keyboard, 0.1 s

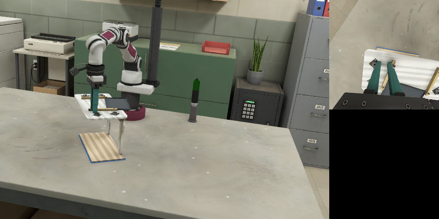R -230 462 1310, 0 100 1, -46 -1 89, 18. Camera 669, 3 32 95, 100 -9 0

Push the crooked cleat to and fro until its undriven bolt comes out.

> z9
